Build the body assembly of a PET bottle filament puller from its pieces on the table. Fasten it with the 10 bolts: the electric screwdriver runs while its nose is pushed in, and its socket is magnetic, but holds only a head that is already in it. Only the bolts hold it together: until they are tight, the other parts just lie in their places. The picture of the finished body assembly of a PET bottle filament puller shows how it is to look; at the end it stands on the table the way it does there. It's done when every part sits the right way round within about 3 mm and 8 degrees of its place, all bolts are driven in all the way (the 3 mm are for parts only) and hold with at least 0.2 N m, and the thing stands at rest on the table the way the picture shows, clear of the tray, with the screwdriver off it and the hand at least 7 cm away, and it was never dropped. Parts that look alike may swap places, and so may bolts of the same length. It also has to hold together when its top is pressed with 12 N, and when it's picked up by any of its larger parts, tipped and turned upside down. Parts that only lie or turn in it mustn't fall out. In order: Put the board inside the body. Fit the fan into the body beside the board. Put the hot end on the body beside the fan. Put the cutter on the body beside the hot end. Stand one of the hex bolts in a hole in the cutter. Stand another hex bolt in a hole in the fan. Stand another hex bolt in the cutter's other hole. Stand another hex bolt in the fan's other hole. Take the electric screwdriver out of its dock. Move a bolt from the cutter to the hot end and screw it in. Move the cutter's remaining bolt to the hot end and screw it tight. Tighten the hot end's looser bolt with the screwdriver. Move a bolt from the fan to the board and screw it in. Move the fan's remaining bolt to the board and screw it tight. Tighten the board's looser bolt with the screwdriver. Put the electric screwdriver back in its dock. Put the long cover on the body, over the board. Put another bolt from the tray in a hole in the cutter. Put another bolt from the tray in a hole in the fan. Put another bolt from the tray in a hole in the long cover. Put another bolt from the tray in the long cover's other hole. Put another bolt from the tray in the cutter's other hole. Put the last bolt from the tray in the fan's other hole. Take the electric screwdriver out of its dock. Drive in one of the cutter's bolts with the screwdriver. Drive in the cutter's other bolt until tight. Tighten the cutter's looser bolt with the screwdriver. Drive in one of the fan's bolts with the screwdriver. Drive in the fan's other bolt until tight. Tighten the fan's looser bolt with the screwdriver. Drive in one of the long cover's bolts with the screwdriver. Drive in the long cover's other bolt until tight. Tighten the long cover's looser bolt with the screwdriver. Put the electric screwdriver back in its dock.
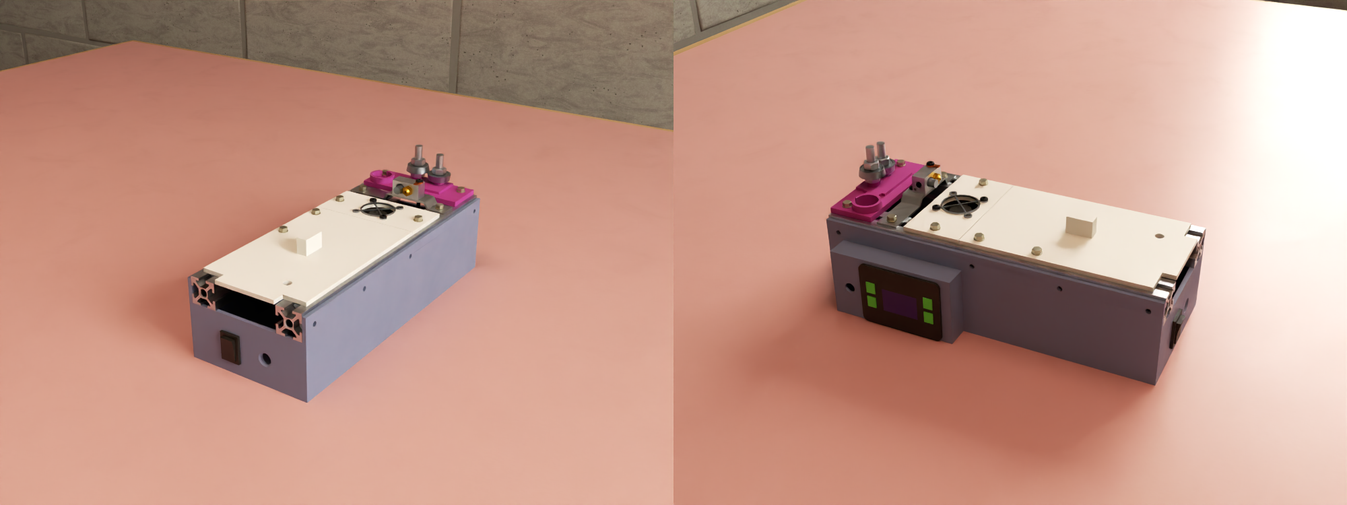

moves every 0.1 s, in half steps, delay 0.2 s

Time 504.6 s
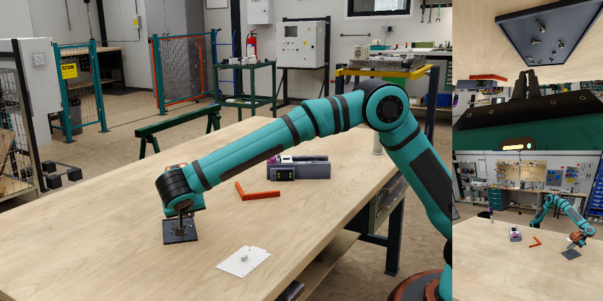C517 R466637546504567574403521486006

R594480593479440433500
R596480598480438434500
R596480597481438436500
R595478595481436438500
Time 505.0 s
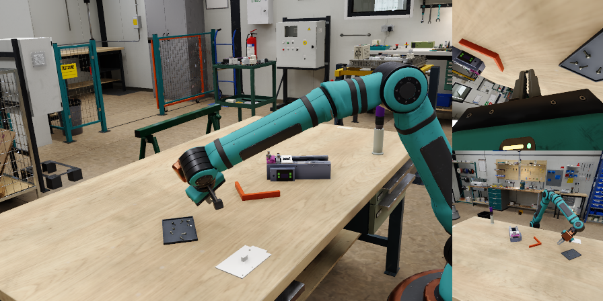C517 R481633561507572569430552452006

R592478593479434440500
R589478596478432441500
R589476595478432444500
R589476595479432446500
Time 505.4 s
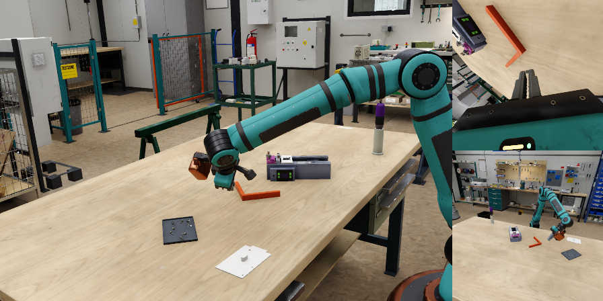C517 R497630577509577563477563426006

R592478594480430449500
R593480594481428451500
R594482593483428453500
R595480593483428455500
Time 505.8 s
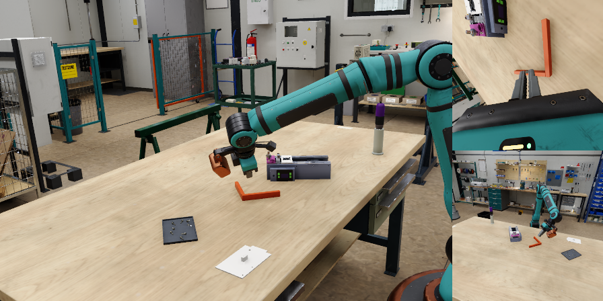C517 R513627594509582556529552420006

R592478595485428455500
R590478597486428457500
R586484595486426459500
R585488592486428461500
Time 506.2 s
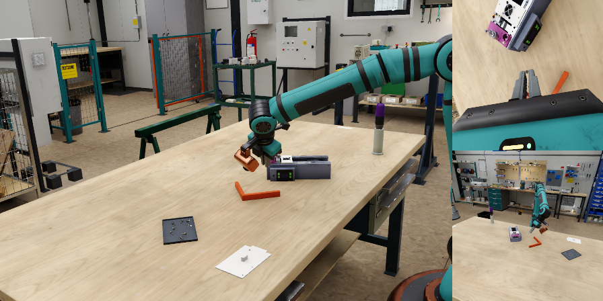C517 R529624610507585552573531439006

R578500582489434465500
R566512569493444471500
R543528545497462480500
R522536523
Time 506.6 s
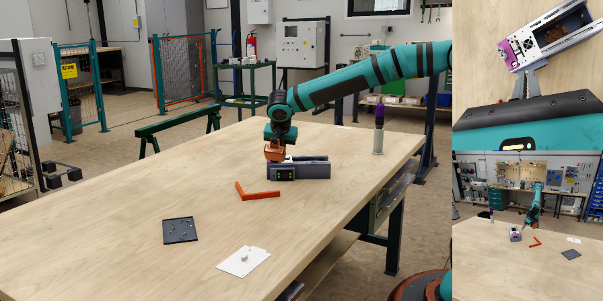C517 R543622627505588547596508475006

R509530507500494496500
hold
hold
hold
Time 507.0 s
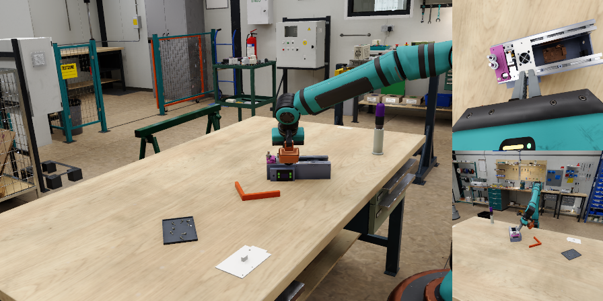C517 R548627633505588547600499492006

R500498498
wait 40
R502500498
R500504496
R500506496
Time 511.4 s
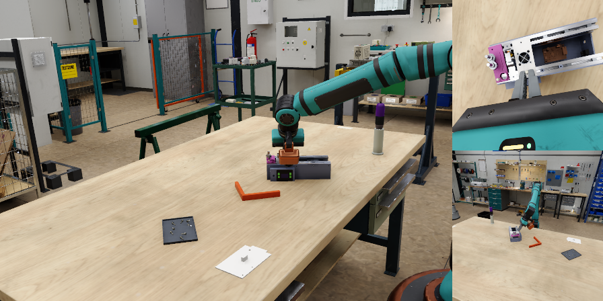C517 R548628633505588547600499491006

hold
R500502498
R500502498
hold
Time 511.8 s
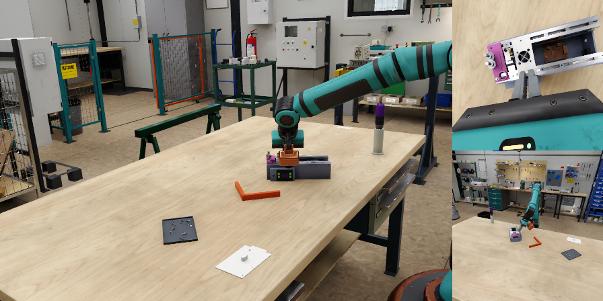C517 R548629632505588547600499491006

R502502500
R502504500
hold
hold
hold
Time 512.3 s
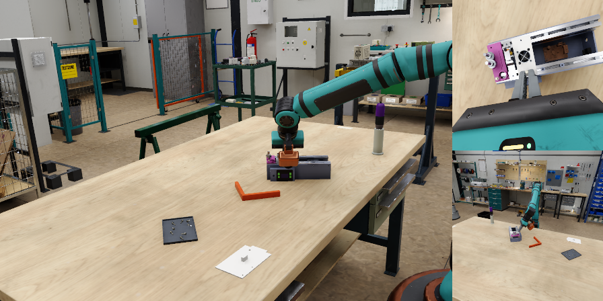C517 R548629632505588547600499492006

hold
hold
hold
hold
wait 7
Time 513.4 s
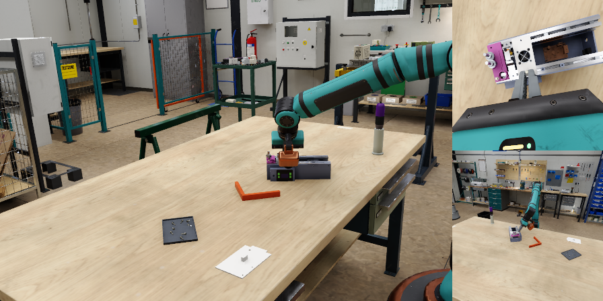C517 R548629632505588547600499491006

hold
hold
hold
hold
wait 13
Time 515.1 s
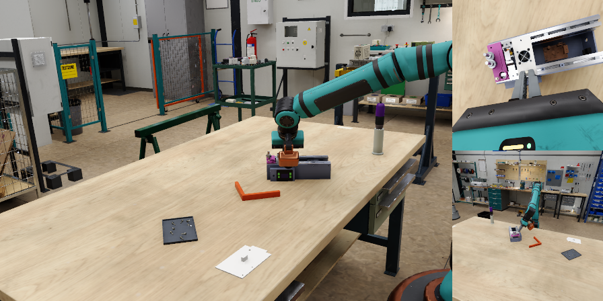C517 R548629632505588547600499491006

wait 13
R502502500
R502496500
R502494500
hold
R502496498
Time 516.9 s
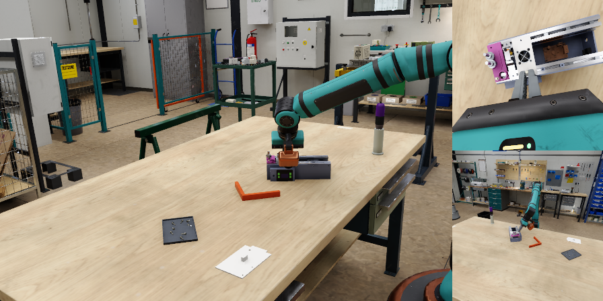C517 R548629632505588547600499491006

R502500498
R502502498
R502504498
hold
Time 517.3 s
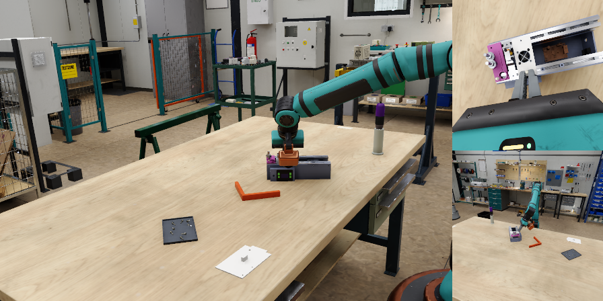C517 R548629632505588547600499491006

R502504500
hold
hold
hold
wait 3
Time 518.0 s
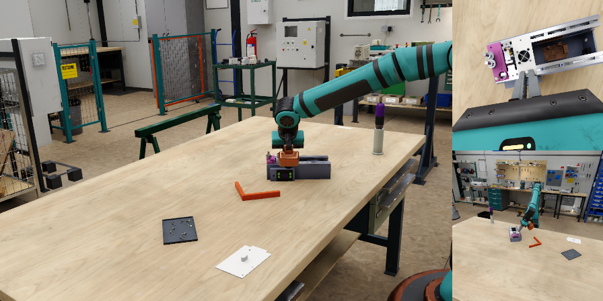C517 R548629632505588547600499491006

hold
hold
hold
hold
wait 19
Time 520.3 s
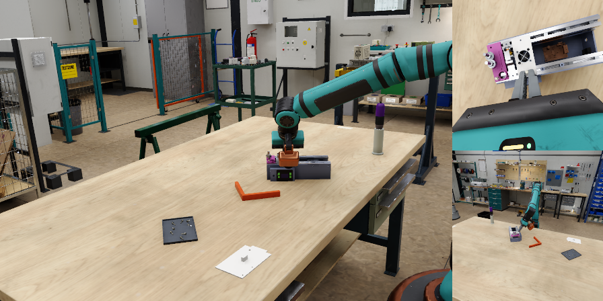C517 R548629632505588547600499491006

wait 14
R502502500
R500498498
R500492498
hold
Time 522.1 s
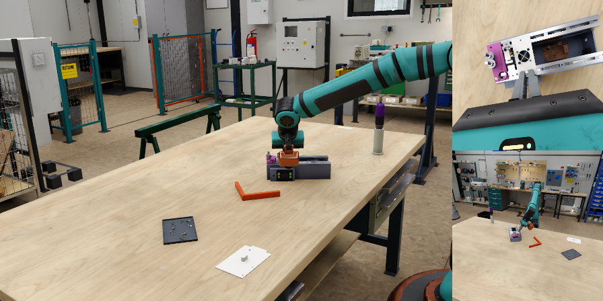C517 R548629632505588547600499491006

R502494500
R502500502
R500504502
R500506500
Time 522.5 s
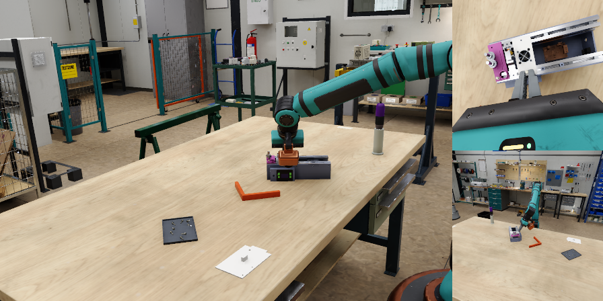C517 R548629632505588547600499491006

hold
R502504498
hold
hold
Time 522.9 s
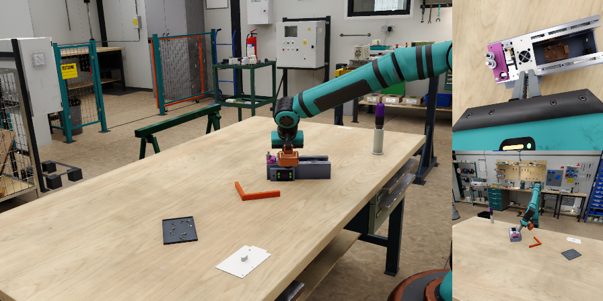C517 R548629633505588547600499491006

hold
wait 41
R502500500
R502494500
R502492500
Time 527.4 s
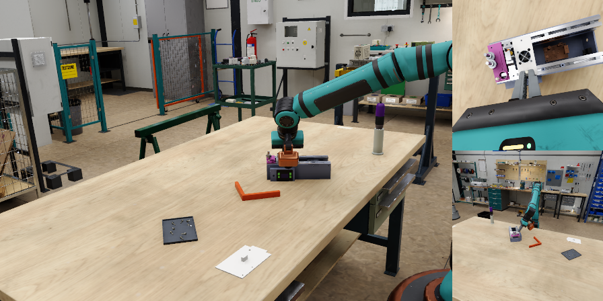C517 R548629632505588548600499491006

R504494500
R504498500
R504502500
R502504500
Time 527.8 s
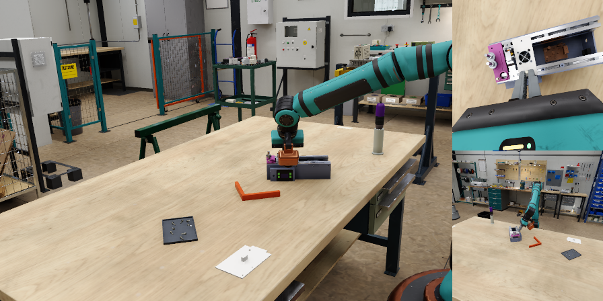C517 R548629633505588547600499491006

R502504498
R502504498
hold
hold
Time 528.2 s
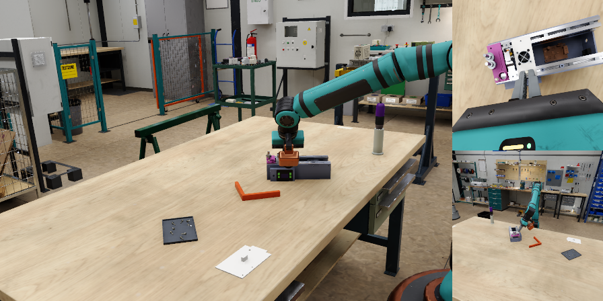C517 R548629633505588547600499491006

hold
hold
hold
hold
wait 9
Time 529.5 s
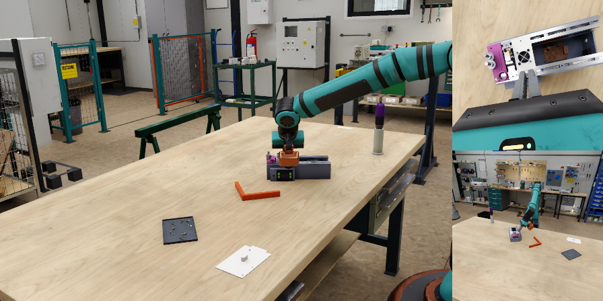C517 R548629633505588548600499491006

hold
hold
hold
hold
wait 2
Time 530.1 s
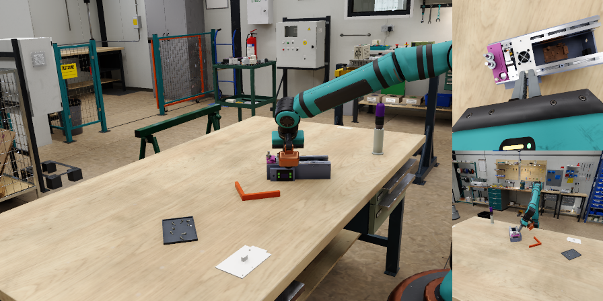C517 R548629633505588548600499491006

hold
hold
hold
hold
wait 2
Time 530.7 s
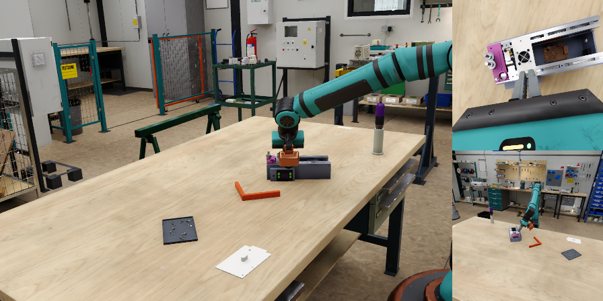C517 R548629633505588548600499491006

hold
hold
hold
hold
hold
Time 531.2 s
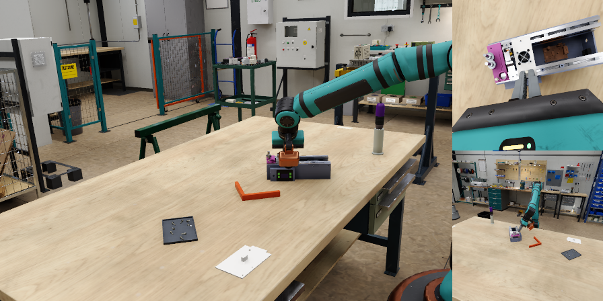C517 R548629633505588548600499491006

hold
hold
hold
hold
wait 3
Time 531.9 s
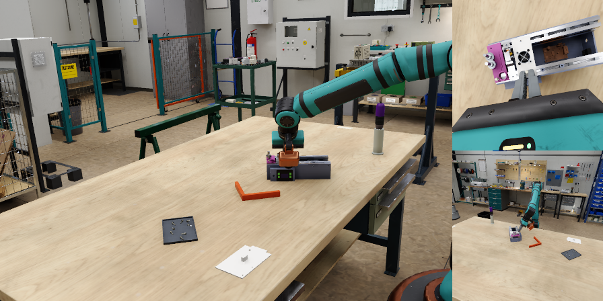C517 R548629633505588548600499491006

hold
hold
hold
hold
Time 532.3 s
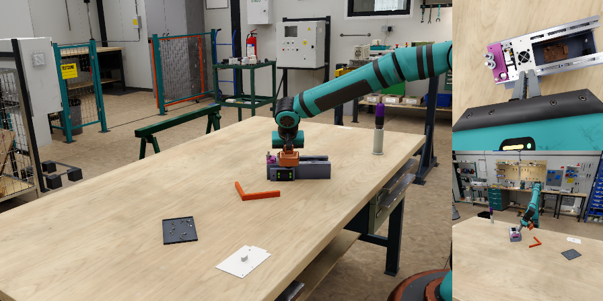C517 R548629633505588548600499491006

hold
R500502500
R500498500
R500494498
hold
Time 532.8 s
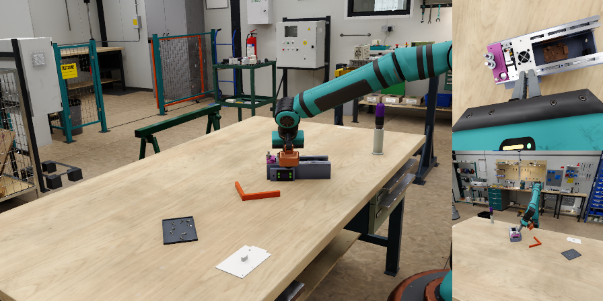C517 R548629633505588548600499491006

R500494496
R500498496
R500502498
R502504498
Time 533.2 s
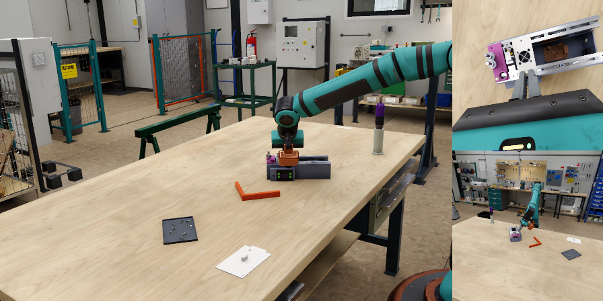C517 R548629632505588547600499491006

R502504498
R502504498
hold
hold
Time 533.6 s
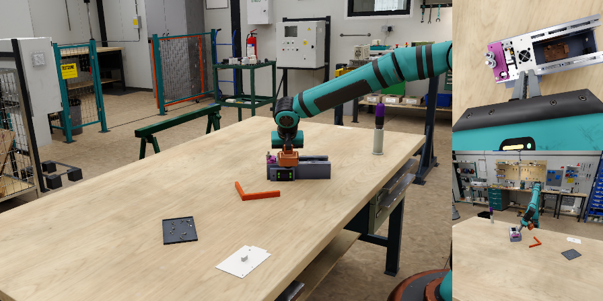C517 R548629632505588547600499491006

hold
hold
hold
hold
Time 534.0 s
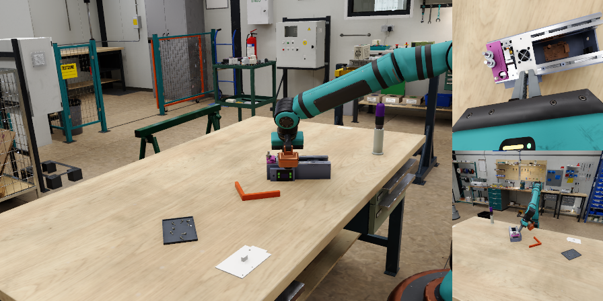C517 R548630632505588547600499491006

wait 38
R504498500
hold
hold
R504496500
hold
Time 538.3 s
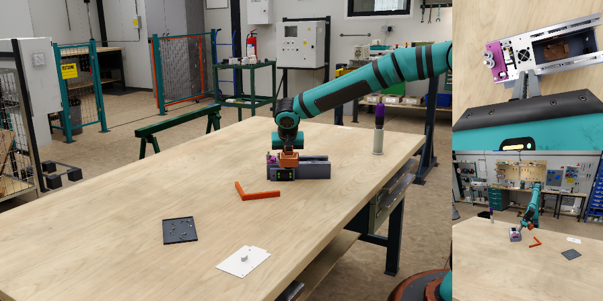C517 R548630632505588547600499491006

hold
hold
hold
hold
hold
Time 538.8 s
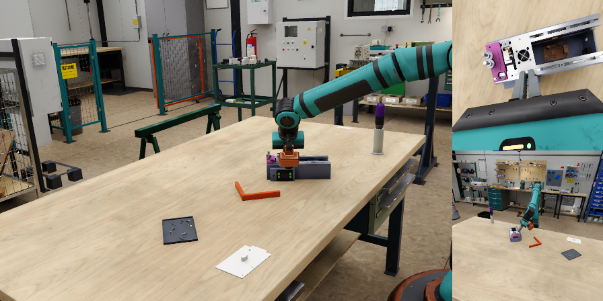C517 R548630632505588547600499491006

hold
hold
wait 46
R500498500500500500515
R500498500500500500504
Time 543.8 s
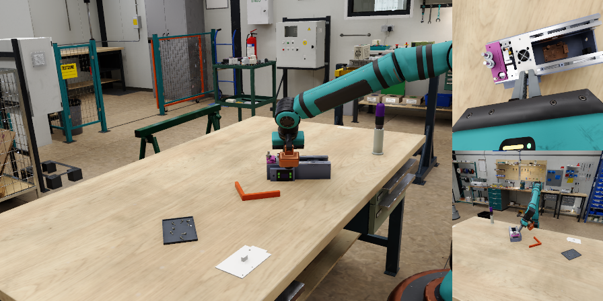C517 R548630632505588547600499491006

hold
hold
hold
hold
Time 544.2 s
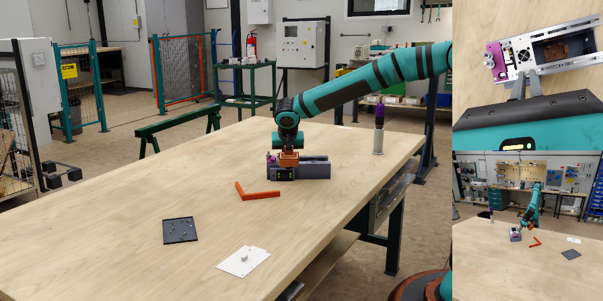C517 R548630632505588547600499491010

R502488498
R500468496500500502500
R487456485503506508500
R469456465508516519500
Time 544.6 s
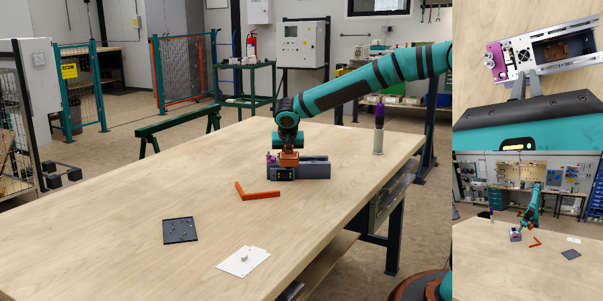C517 R548629632505588547600499491010

R446468441511528531500
R425482419511536543500
R415494405508538549500
R409504400506540554500
